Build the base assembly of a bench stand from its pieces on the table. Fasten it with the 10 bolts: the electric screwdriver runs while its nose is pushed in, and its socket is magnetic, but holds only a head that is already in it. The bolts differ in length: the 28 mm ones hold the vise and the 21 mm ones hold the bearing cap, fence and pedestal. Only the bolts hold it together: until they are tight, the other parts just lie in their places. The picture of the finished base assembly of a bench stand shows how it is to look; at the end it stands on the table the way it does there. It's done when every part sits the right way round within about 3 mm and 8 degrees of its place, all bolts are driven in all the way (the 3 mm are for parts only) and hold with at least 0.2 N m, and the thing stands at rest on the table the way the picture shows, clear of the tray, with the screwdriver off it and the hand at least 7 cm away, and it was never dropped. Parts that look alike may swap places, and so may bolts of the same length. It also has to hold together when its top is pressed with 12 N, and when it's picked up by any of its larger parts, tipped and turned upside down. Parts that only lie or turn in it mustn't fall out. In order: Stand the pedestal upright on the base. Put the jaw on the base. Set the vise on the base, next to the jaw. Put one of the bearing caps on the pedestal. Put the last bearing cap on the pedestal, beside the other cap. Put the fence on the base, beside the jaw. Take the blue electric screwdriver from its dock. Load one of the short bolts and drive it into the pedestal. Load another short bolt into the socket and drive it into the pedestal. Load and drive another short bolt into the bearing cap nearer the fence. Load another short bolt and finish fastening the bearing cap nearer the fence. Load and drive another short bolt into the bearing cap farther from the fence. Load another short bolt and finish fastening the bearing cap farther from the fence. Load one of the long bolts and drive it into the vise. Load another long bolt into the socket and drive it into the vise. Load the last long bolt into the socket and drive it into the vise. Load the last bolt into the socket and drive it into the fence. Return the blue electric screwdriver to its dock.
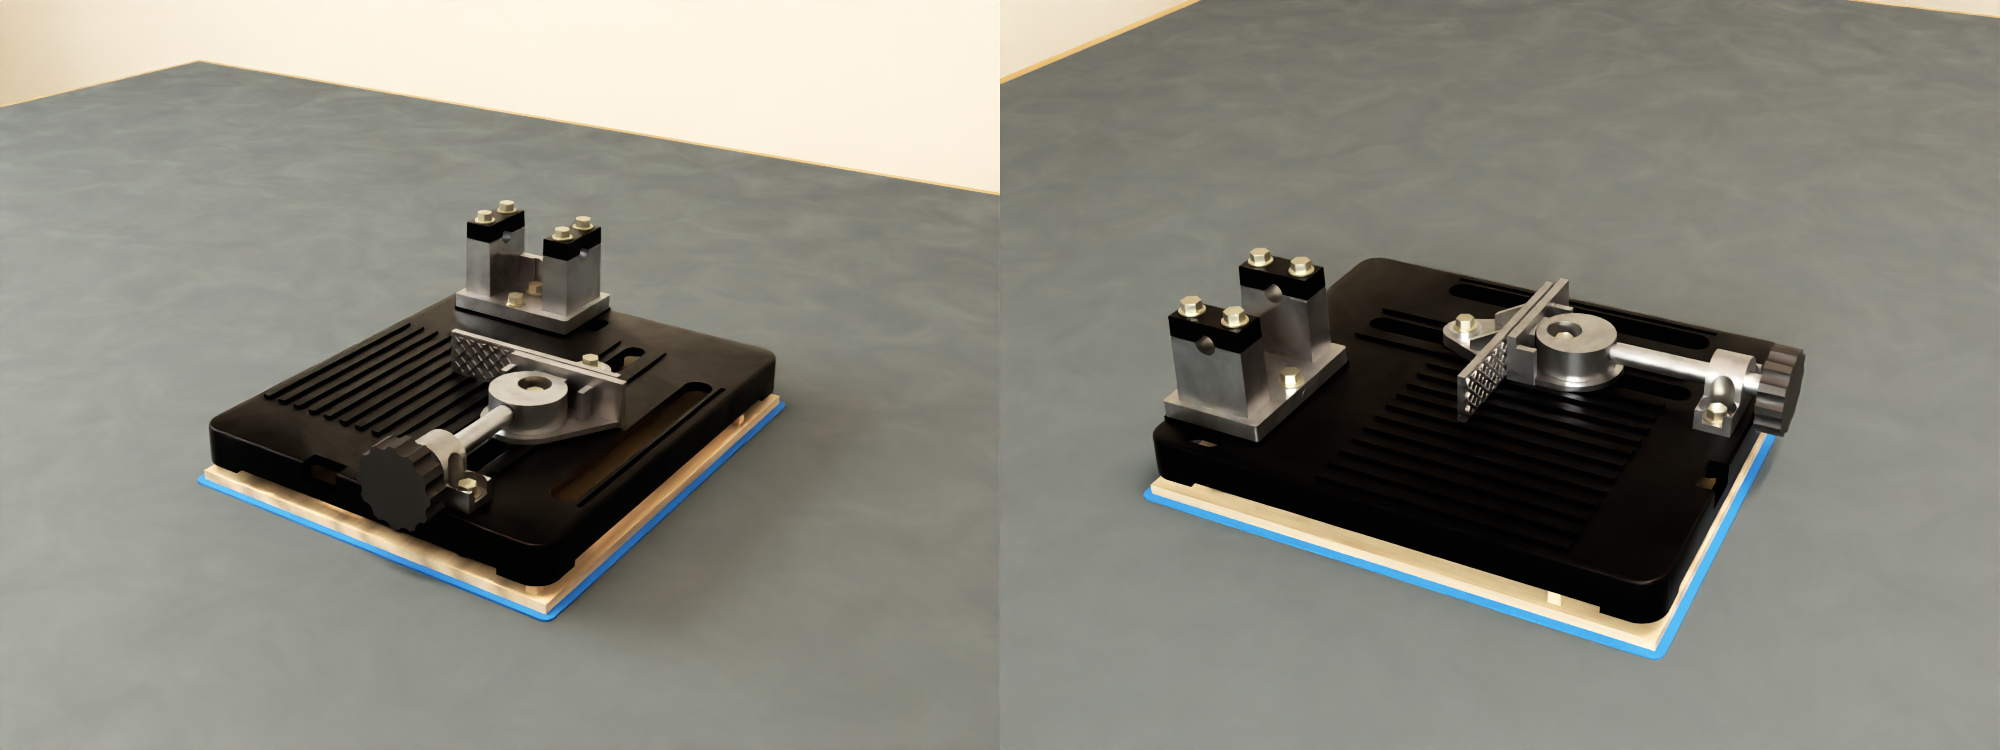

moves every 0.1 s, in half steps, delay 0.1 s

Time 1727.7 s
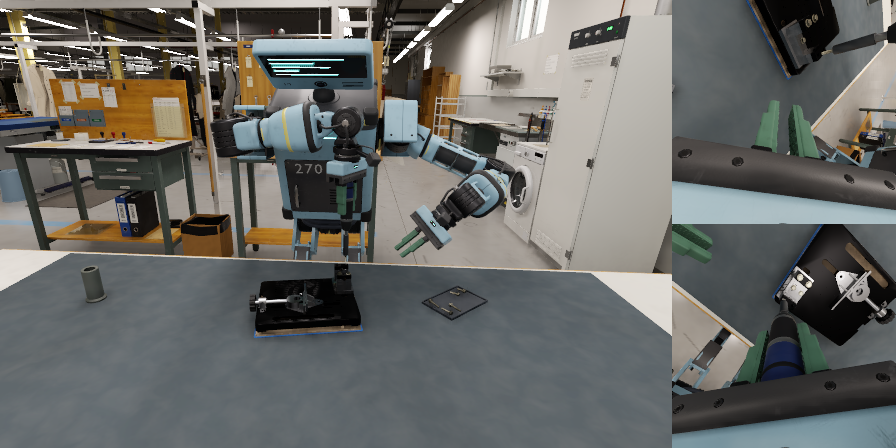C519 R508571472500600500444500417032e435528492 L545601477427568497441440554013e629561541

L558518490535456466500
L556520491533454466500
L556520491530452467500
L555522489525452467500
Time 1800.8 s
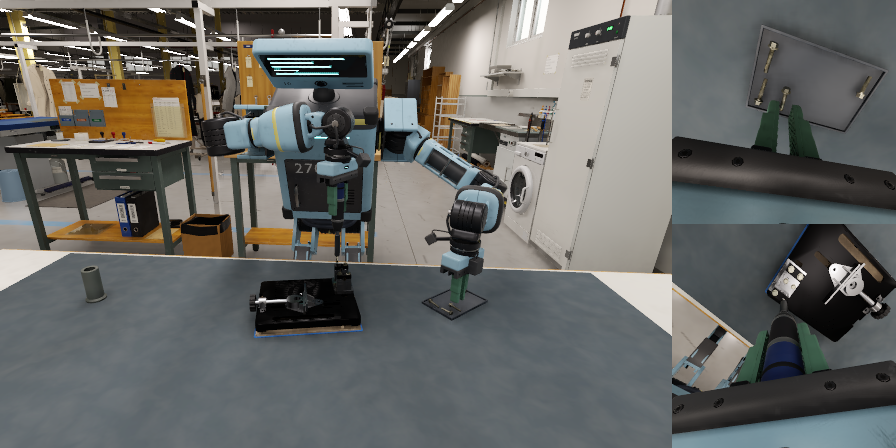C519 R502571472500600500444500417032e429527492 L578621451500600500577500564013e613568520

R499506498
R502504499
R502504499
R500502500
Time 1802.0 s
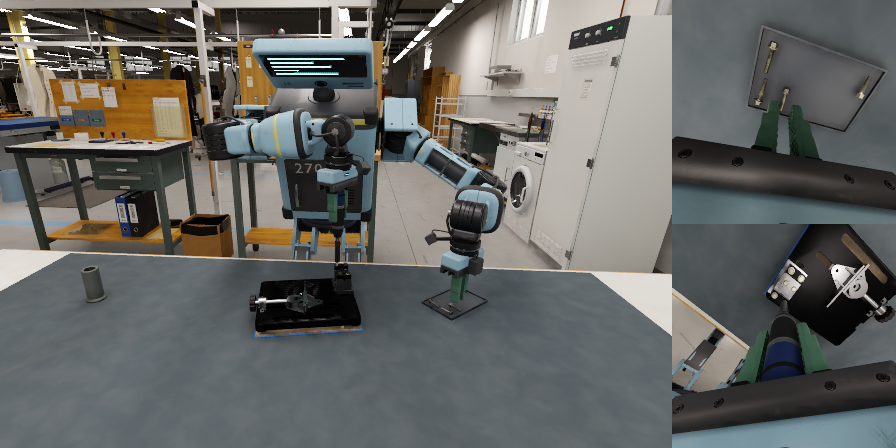C519 R503576471500600500444500417032e429530492 L578621451500600500577500564013e613568520

R500502500
R500502500
R500504500
R500498500
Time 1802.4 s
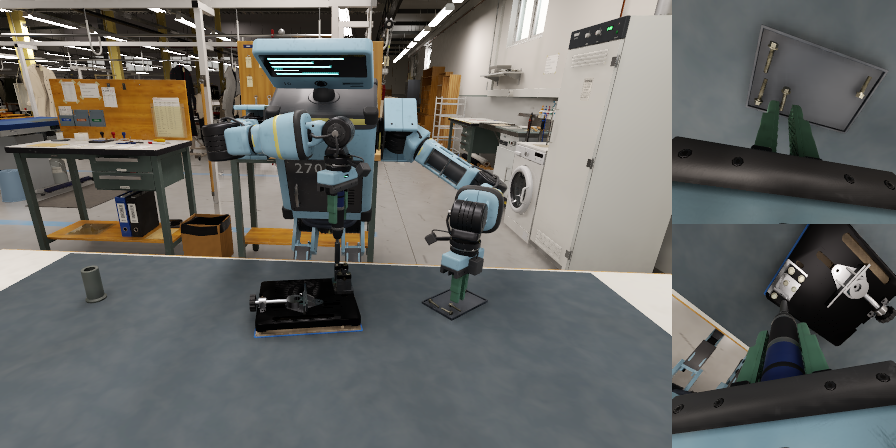C519 R503576471500600500444500417032e429530492 L578621451500600500577500564013e613568520

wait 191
R500502500
R500508500
R500516500
R500518500
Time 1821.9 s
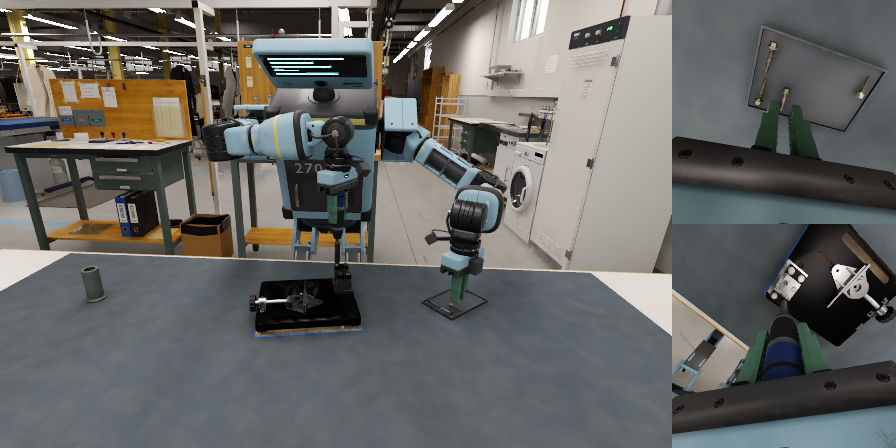C519 R502577471500600500444500417032e429530492 L578620451500600500577500564013e613568520

hold
hold
hold
hold
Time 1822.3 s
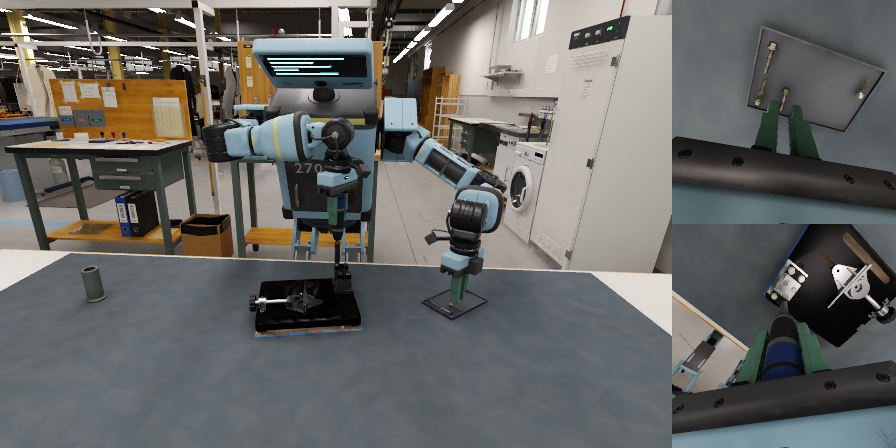C519 R503577472500600500444500417032e429531492 L578621451500600500577500564013e613568520

hold
hold
hold
Re504538501
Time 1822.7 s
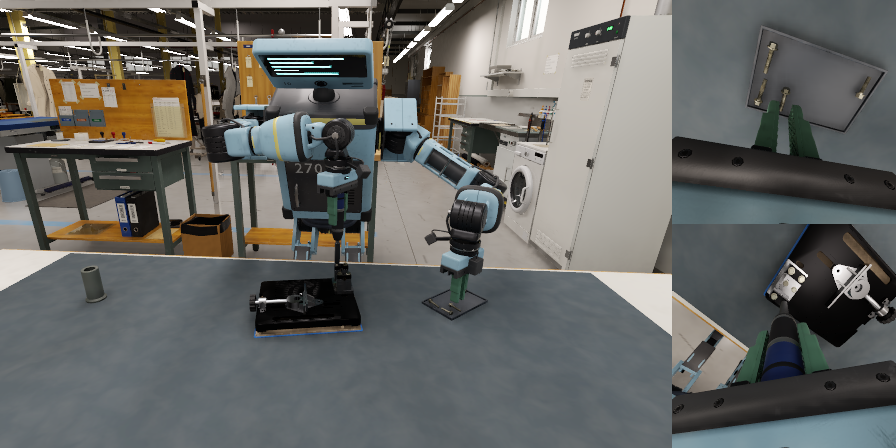C519 R503578471500600500444500417032e429531492 L578621451500600500577500564013e613568520

hold
hold
hold
hold
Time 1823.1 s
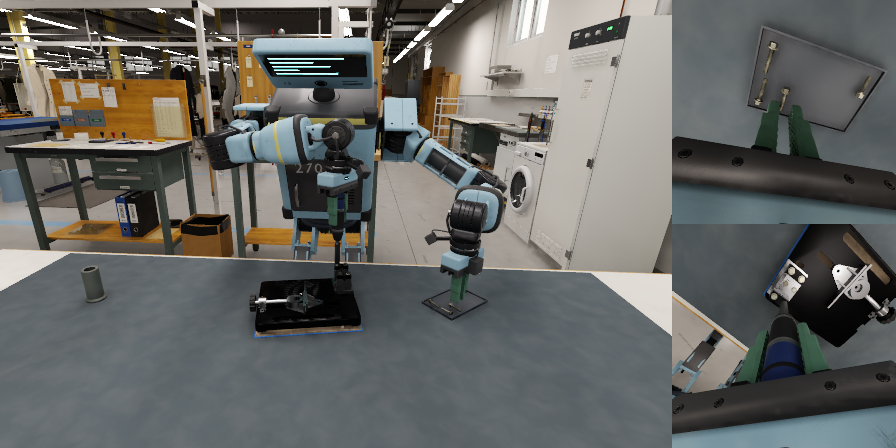C519 R503578471500600500444500417032e429535492 L578621451500600500577500564013e613568520

hold
L499510498500502500500
R499510498 L499522498500506500500
L497528499500506500500
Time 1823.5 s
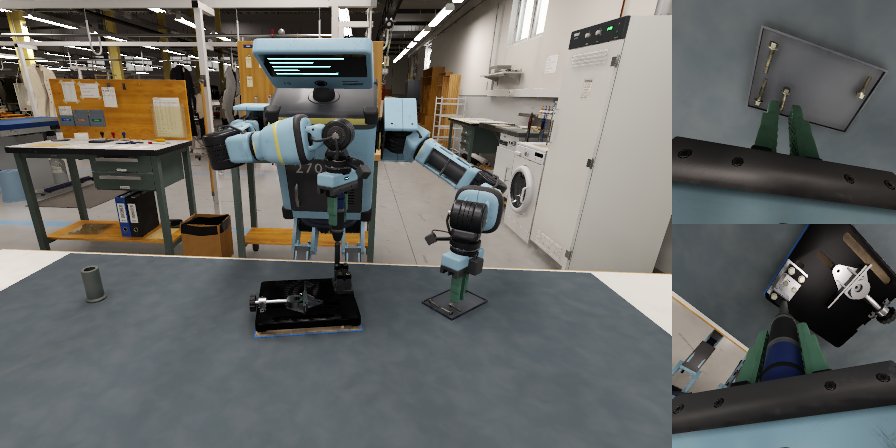C519 R503578472500600500444500417032e429535492 L578621451500600500577500564013e613568520

L497528499500504500500
L499520498
L500510500
L500506500
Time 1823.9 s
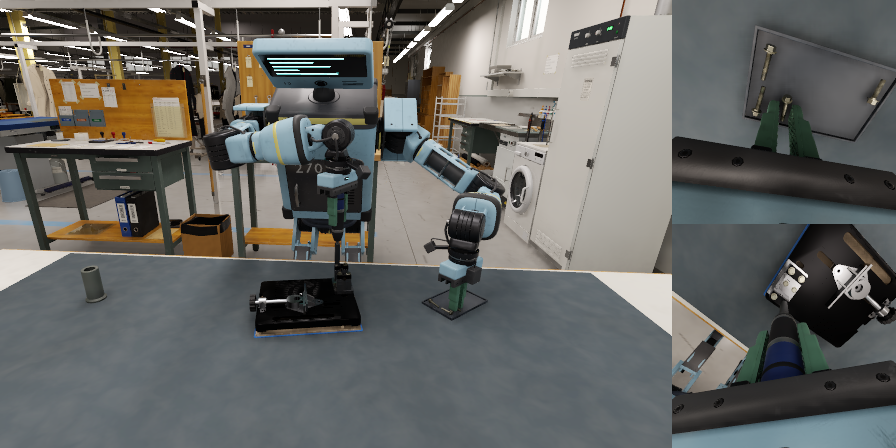C519 R503578471500600500444500417032e429535492 L577627451500600500579500561013e612570520

R500510500 L500506500500500500487
hold
hold
hold
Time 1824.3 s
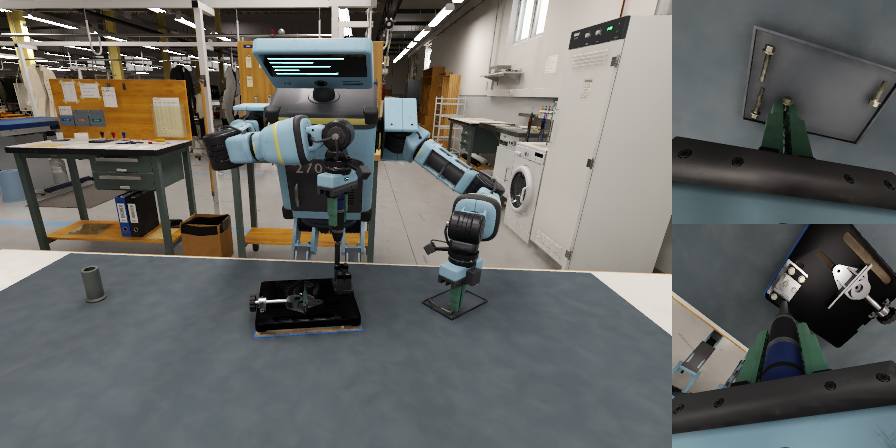C519 R503578472500600500444500417032e429535492 L577627451500600500579500561004e612570520

hold
L499492498
R500510500 L499480498
L502472499
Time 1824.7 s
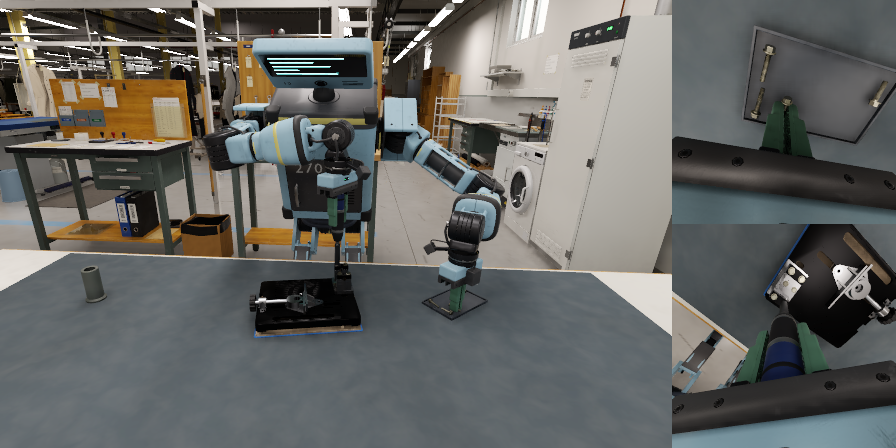C519 R503578471500600500444500417032e429535492 L577627451500600500579500561004e612570520

L500472500
L500480500
R499510498
hold
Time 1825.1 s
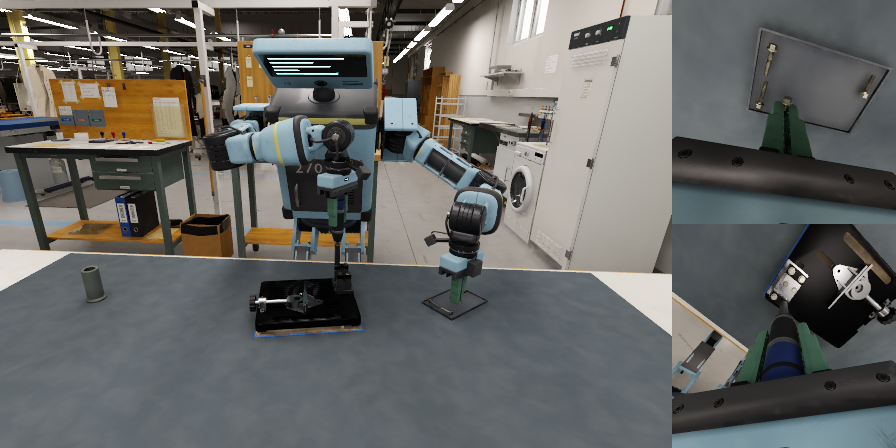C519 R503578472500600500444500417032e429535492 L577621451500600500579500561004e613568519

hold
Le509482495
R500510500
hold
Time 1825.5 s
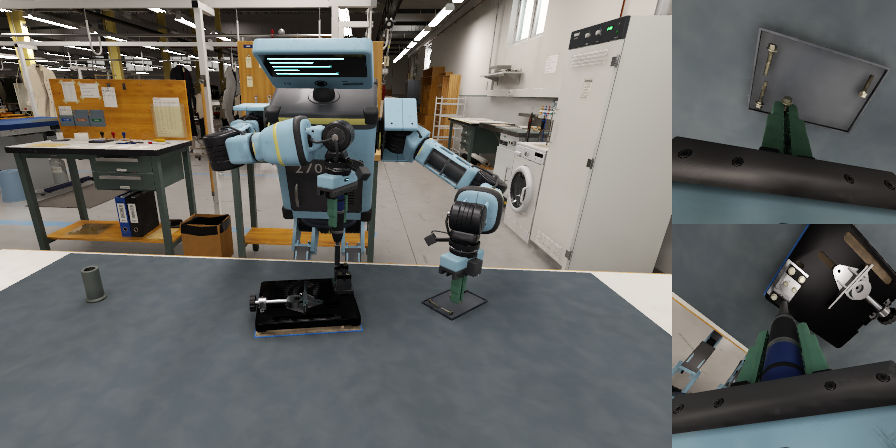C519 R502579471500600500444500417032e429536492 L577621451500600500579500561004e614566519

hold
hold
hold
hold
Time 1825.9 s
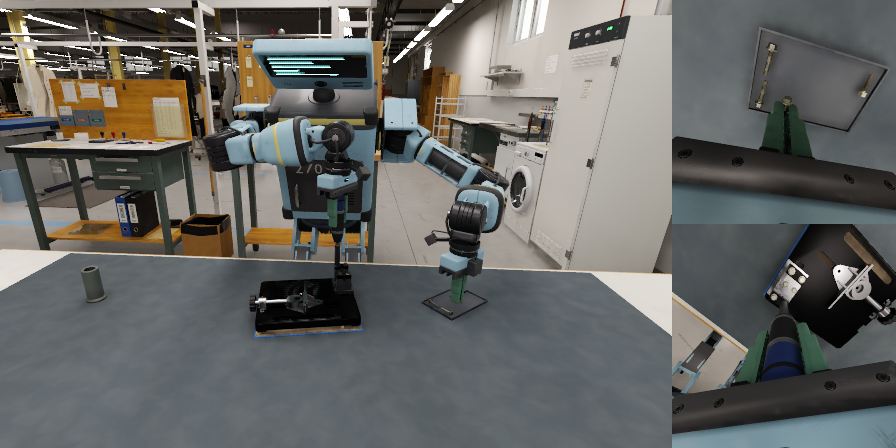C519 R503579472500600500444500417032e429536492 L577621451500600500579500561004e614566519

R499510498
hold
hold
hold
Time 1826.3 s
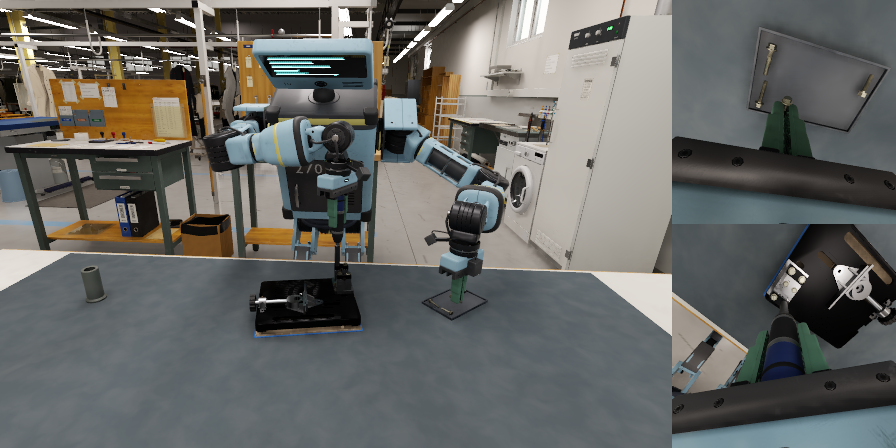C519 R503579471500600500444500417032e429536492 L577621451500600500579500561004e614566519

hold
hold
hold
hold
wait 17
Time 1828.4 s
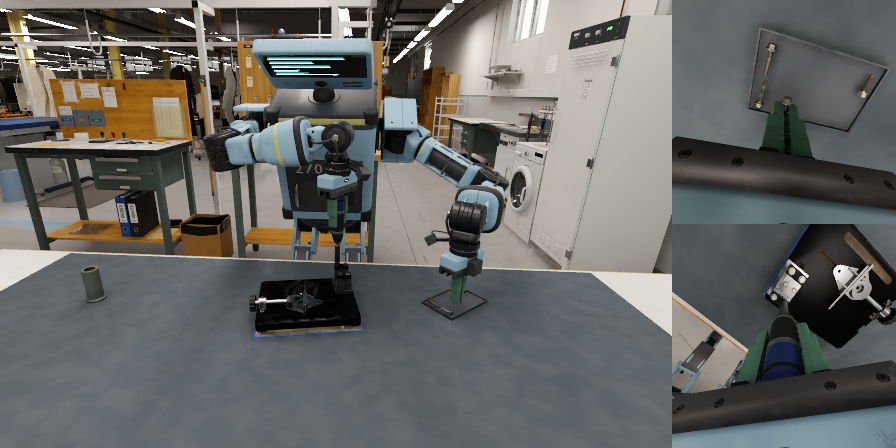C519 R503579471500600500444500417032e429536492 L577621451500600500579500561004e614566519

hold
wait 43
R500502500 L492492502500496506500
R500492500 L483478507500492515500
R500482500 L468466517502484527500
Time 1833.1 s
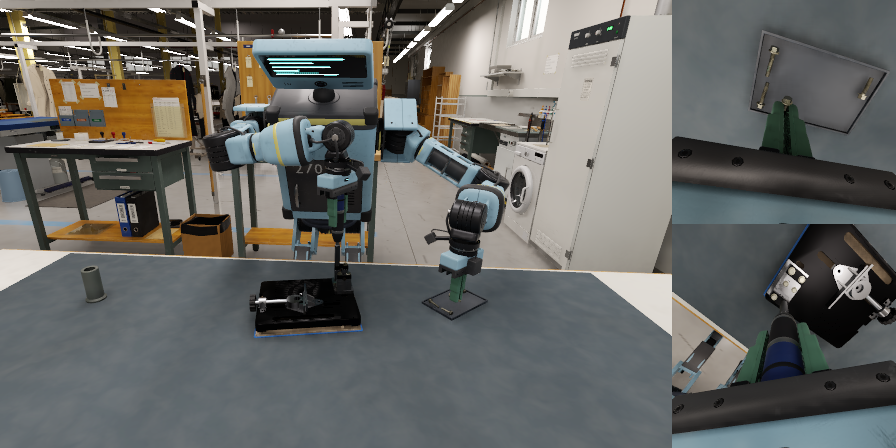C519 R503578471500600500444500417032e429536492 L576620452497600500578503563004e614566519

R502470499 L452462526504476539500
R513446508e513458500 L437464533506472546500
R529434518e526434502 L428470538508470550500
R549440528 L422476539511470553500
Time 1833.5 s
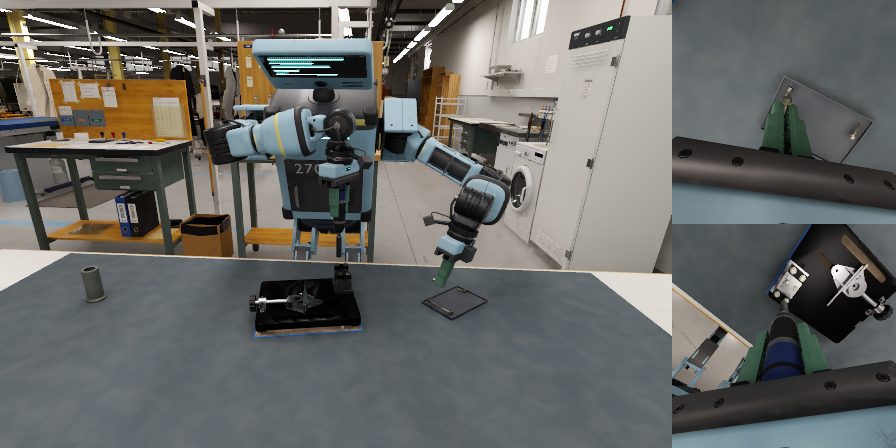C519 R504570473500600500444500417032e430532492 L565612457469595500562521576004e618565524

R565460538 L423480541515470554500
R560490536 L421484542520472555500
R539514523 L420484540521474554500
R516520510 L419486541521476554500
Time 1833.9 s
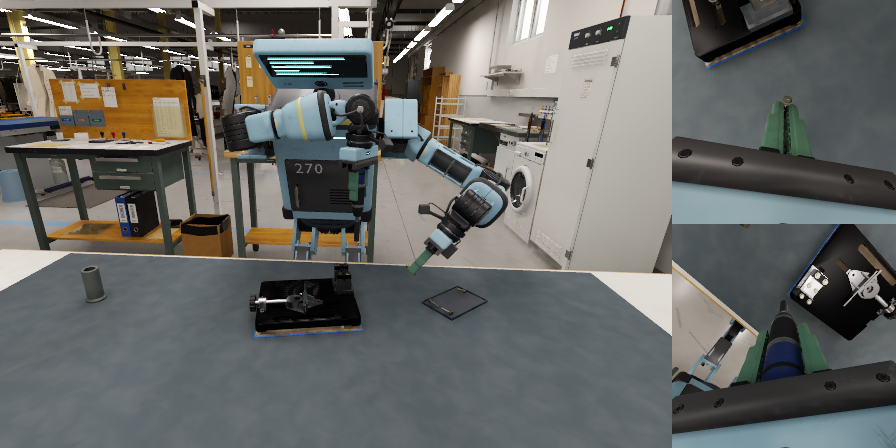C519 R516564480500600500444500417032e441524493 L548608466435576500534530589004e621569533

R505508503 L419486541524478555500
L421486542528482554500
L422488539528484554500
L425490534527486550500
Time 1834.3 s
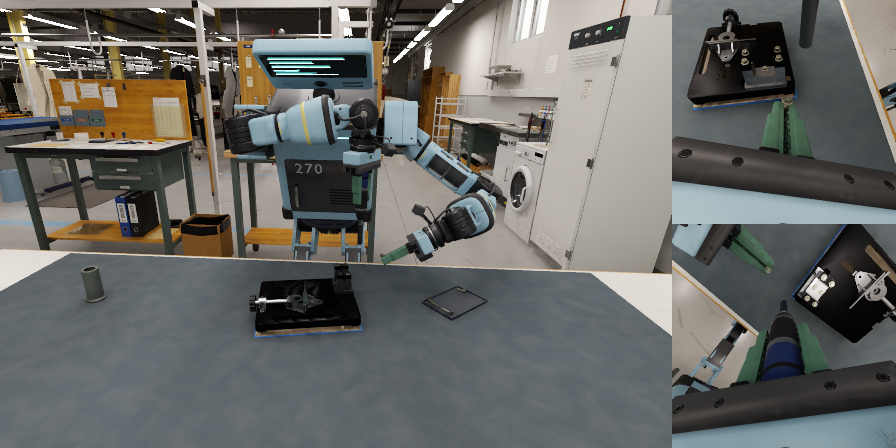C519 R518566480500600500444500417032e443525494 L531605475410544499509520598004e620577541

L428494531527490546500
L440494523522494537500
L457498516515496527500
L477500507507498515500
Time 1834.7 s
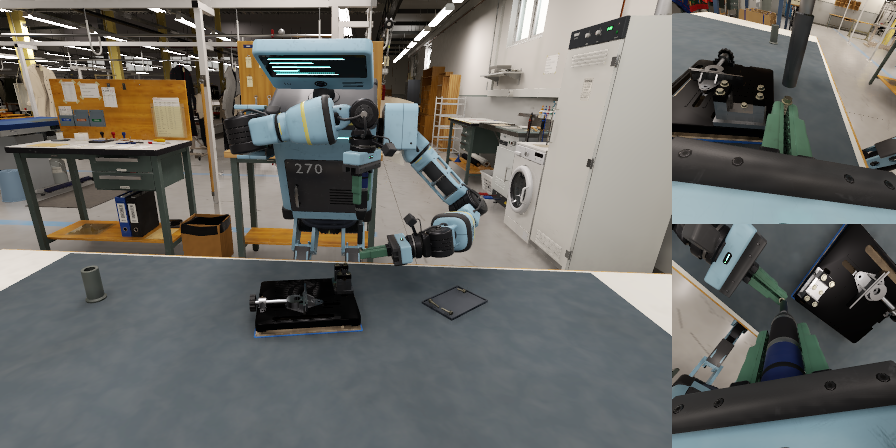C519 R518566480500600500444500417032e443525494 L517603481401515498498503600004e612589547

L492500502
hold
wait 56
R498500501
R495506504
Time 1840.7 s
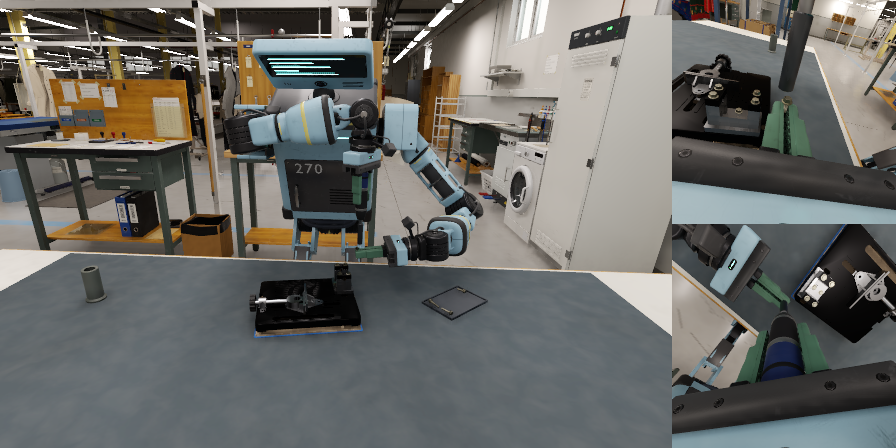C519 R518566480500600500444500417032e443525494 L515603481401511498498502600004e610592548

R492510507
R492510507
R493508504
R497506503
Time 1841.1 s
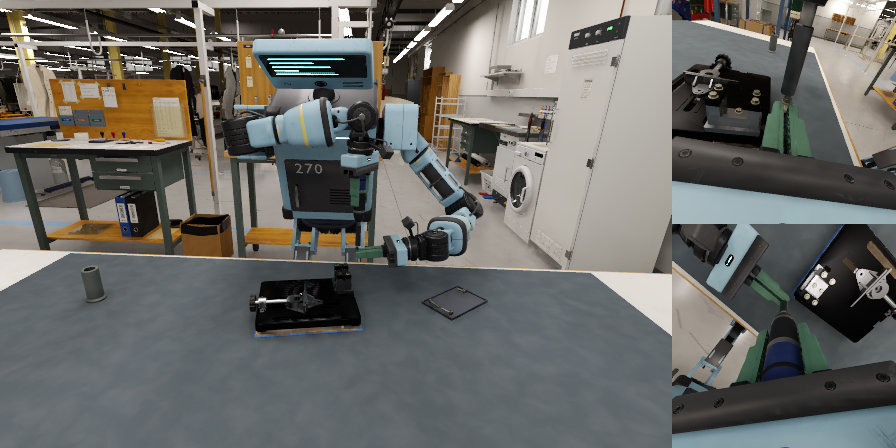C519 R516568481500600500444500417032e441527493 L515603481401511498498502600004e610592548

R501504502
R500506500
R500506500
R500508500 L500498500
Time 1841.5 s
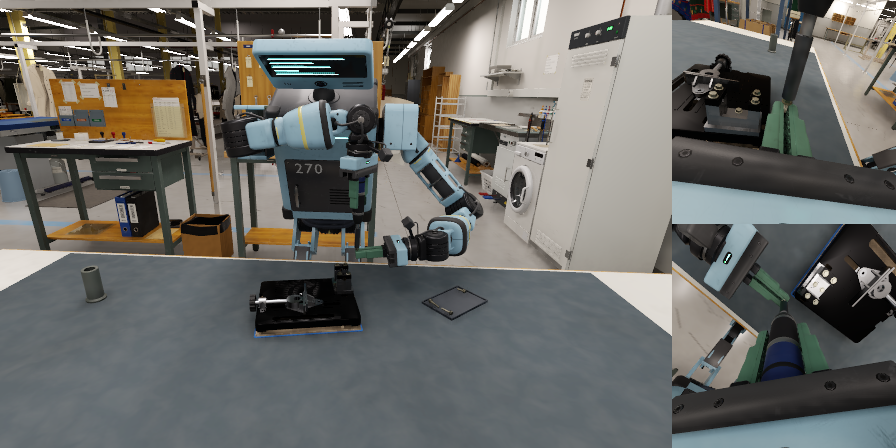C519 R516570482500600500444500417032e441528493 L515604482401511498498502600004e610592548

R500510500
L500496500501500502500
hold
L498494501
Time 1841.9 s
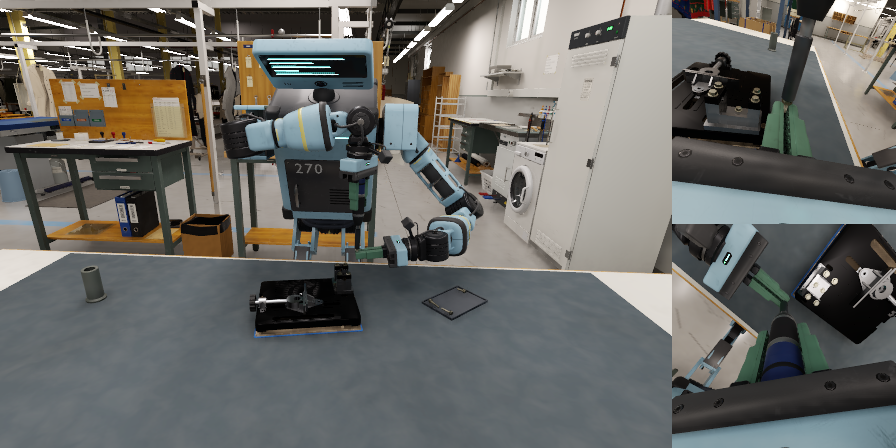C519 R516571482500600500444500417032e441528493 L515604482401511498498501600003e610592548

hold
hold
hold
Re511550501
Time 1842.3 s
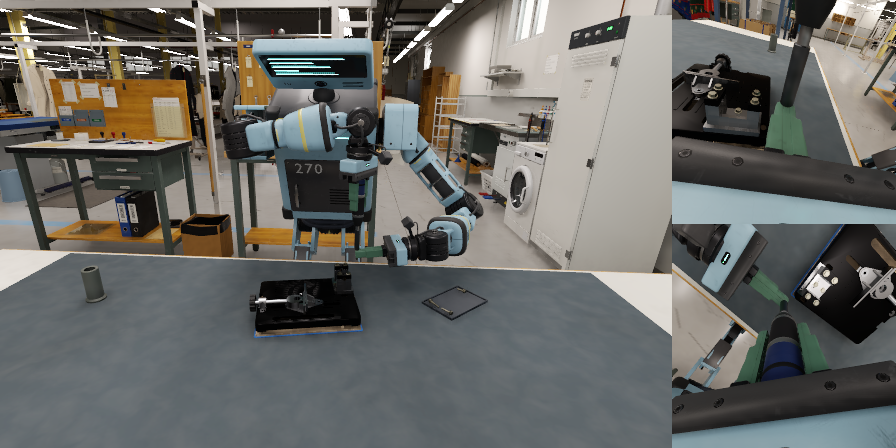C519 R516571482500600500444500417031e441529493 L515603482401511498498501600000e610592548

hold
hold
hold
hold
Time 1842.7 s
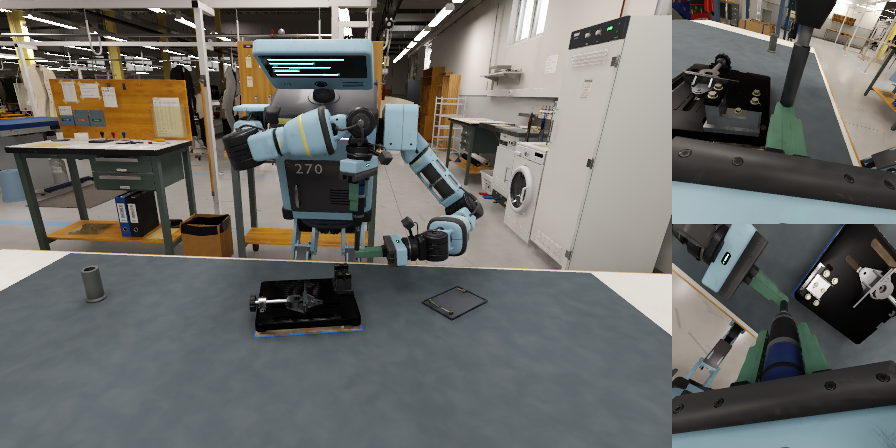C519 R516571482500600500444500417031e442535493 L515603481401511498498501600000e610592548

hold
hold
hold
hold
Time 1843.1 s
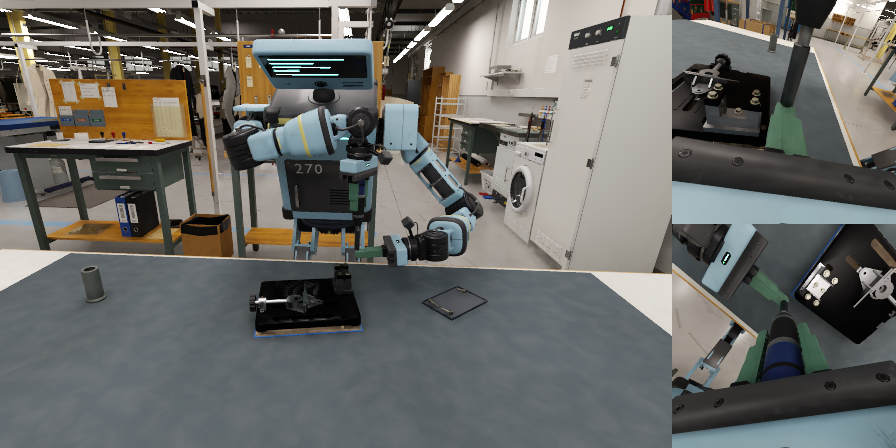C519 R516571482500600500444500417031e442535493 L515603482401511498498501600000e610592548

hold
hold
hold
hold
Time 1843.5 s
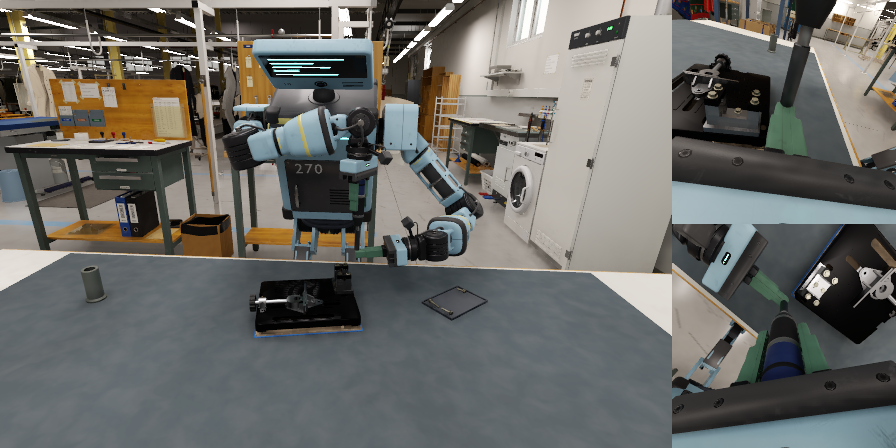C519 R516571482500600500444500417031e442535493 L515603482401511498498501600000e610592548

hold
hold
hold
hold
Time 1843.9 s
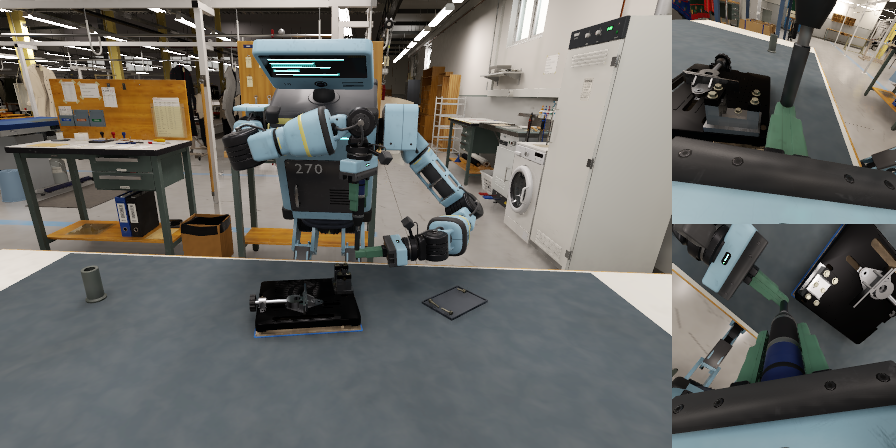C519 R516571482500600500444500417031e442535493 L515603482401511498498501600000e610592548

hold
hold
hold
hold
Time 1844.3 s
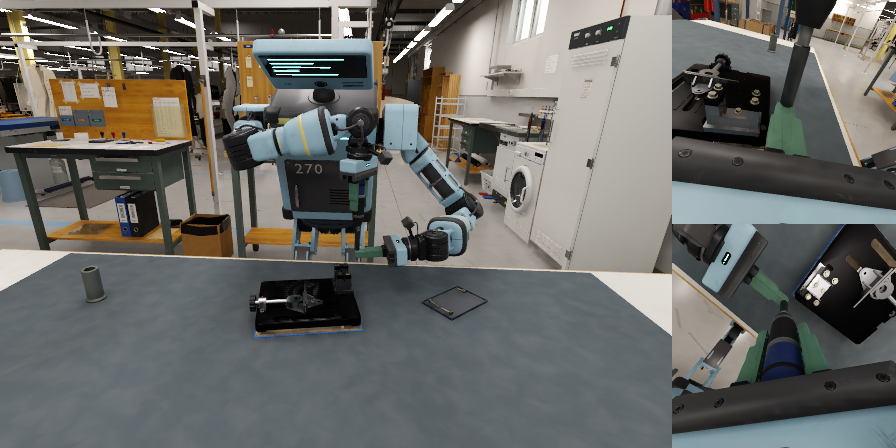C519 R516571482500600500444500417031e442535493 L515603482401511498498501600000e610592548

hold
hold
hold
hold
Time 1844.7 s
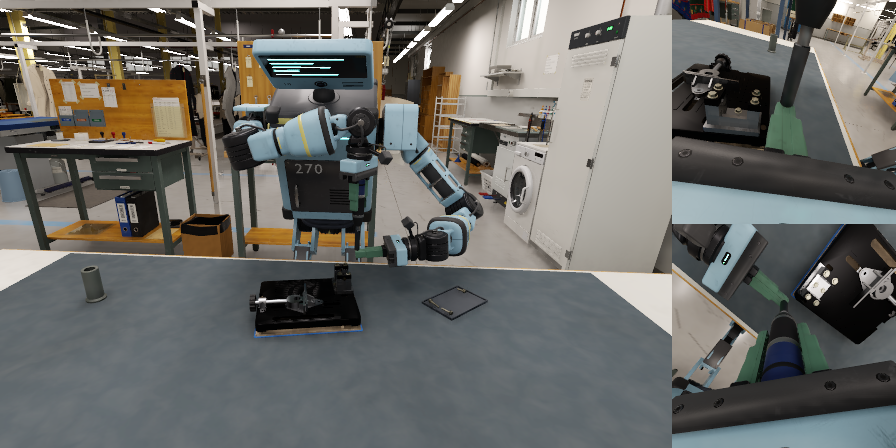C519 R516571482500600500444500417031e442535493 L515603482401511498498501600000e610592548

L500500500500500500514
L500500500500500500513
hold
hold
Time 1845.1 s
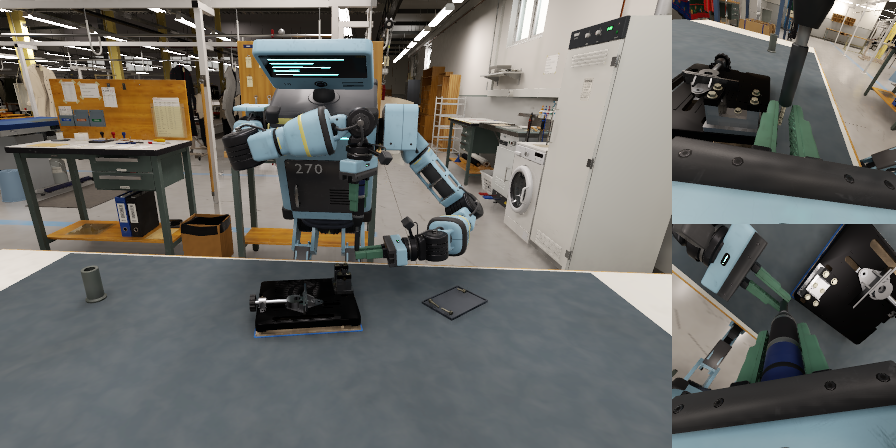C519 R516571481500600500444500417031e442535493 L515603482401511498498501600014e610592548

L504498501
R500492500e500488500 L521498500
R495482497e494474500 L537494499496502495500
R482476489e480464498 L545480490484504478500
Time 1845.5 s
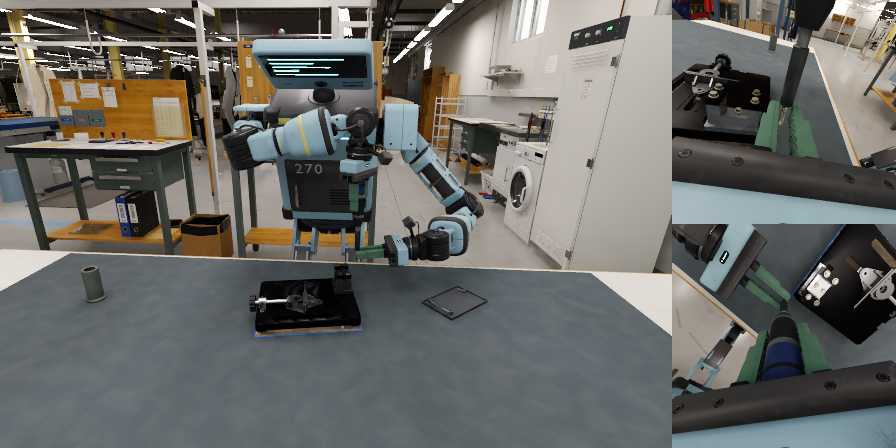C519 R516571482500600500444500417031e442534493 L517603482401511498498501600013e611591549

R464476478e463458497 L546470479475506460500
R439480461e444464497 L548480472469510449500
R421486450 L552494467466516446500
R413496444 L556508465468520445500
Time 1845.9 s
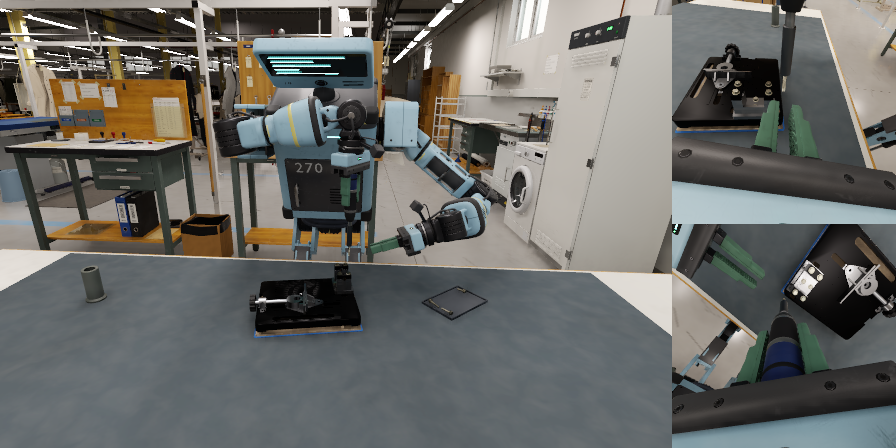C519 R508566477500600500444500417031e434526493 L527599478406535498505517598013e619579543

R411500444 L560514464470522445500
R413502444e434500504 L564520463472524444500
R413506444 L566524462474526443500
R413510444 L564528463476530445500
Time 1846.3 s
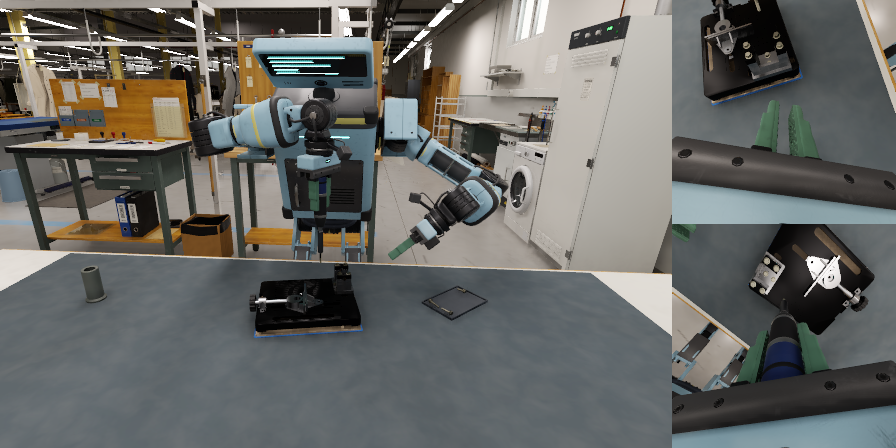C519 R489567465500600500444500417031e419527493 L539601470428570500531532589013e621570534

R413512446 L564530463480534445500
R415518445 L564536463484534444500
R418526446 L562540463487534445500
R428538452e468512510 L557548469490536449500
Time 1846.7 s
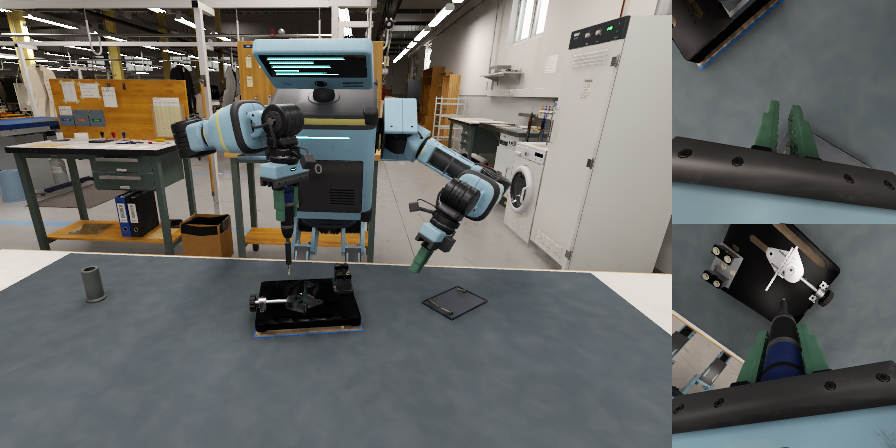C519 R471570453500600500444500417031e408529495 L554608462462593500563526573013e618566524

R442544462 L550552473494532454500
R468540479 L534546483497524463500
R487536494 L520538491498516475500
R499516498 L510520497
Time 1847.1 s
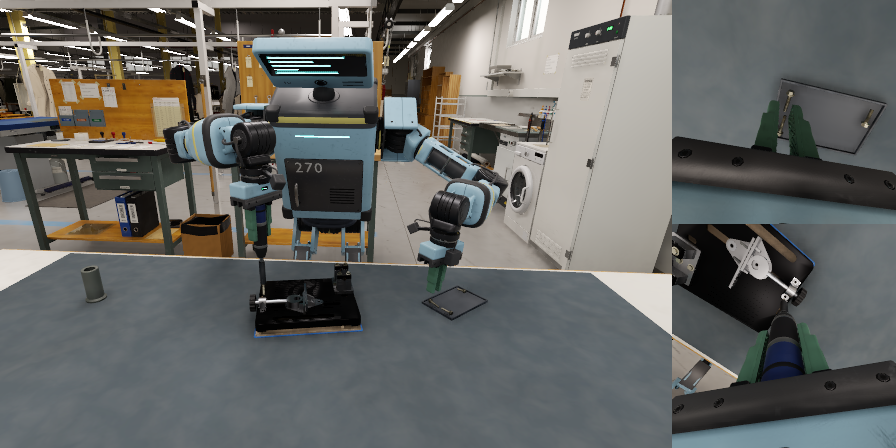C519 R458579445500600501444500417031e402533497 L564618456495600500583504556013e613566518

L502506499499502498500
hold
hold
R500498500
hold
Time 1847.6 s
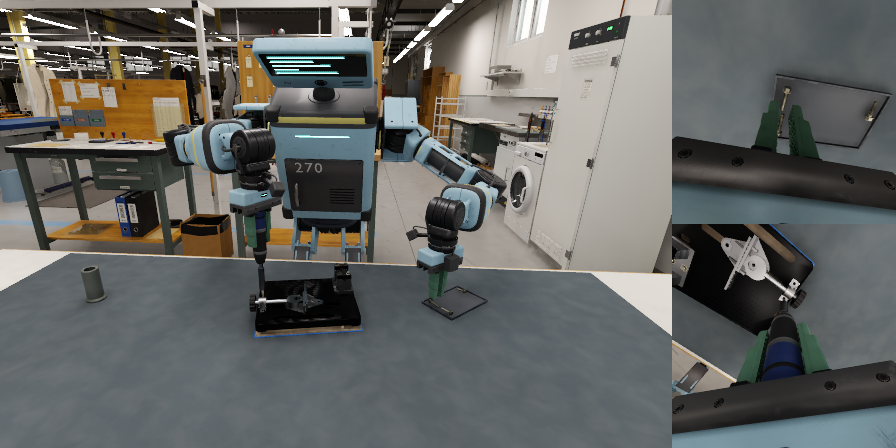C519 R458581444500600500444500417031e402534497 L565620455500600500585500553013e612566517

hold
hold
hold
hold
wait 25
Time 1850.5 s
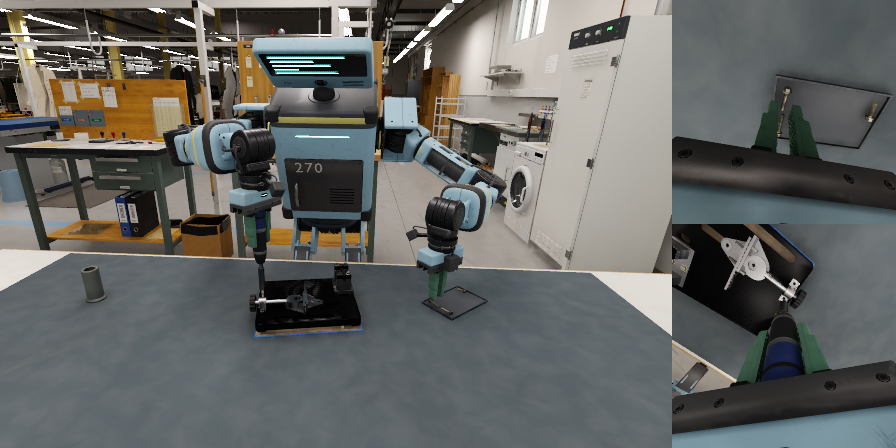C519 R458581444500600500444500417031e402534497 L565620455500600500585501553013e612566517

hold
hold
hold
hold
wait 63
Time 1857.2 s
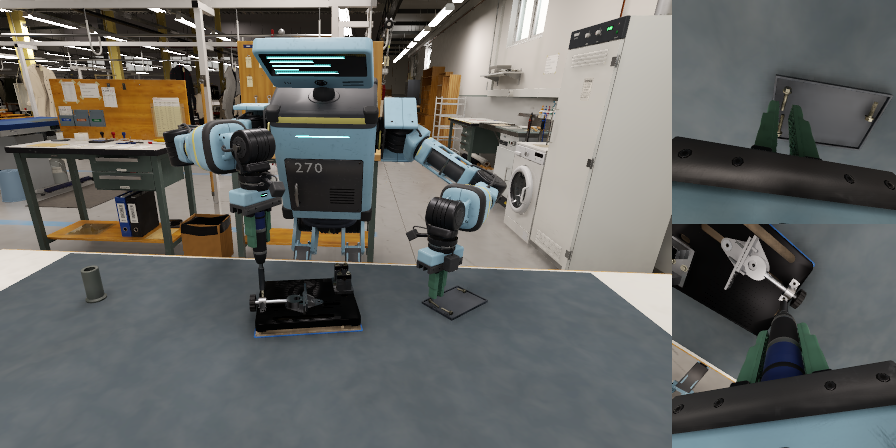C519 R458581444500600500444500417031e402534497 L565620455500600500585501553013e612566517

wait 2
R500502500
R500504500
R500506500
hold
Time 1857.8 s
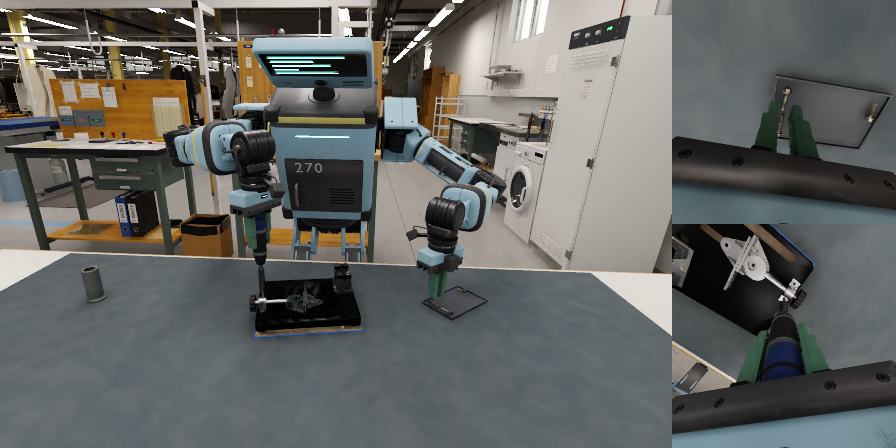C519 R458582444500600500444500417031e402535497 L565620455500600500585501553013e612566517

R503502501
R503502501
R500504500
R500504500
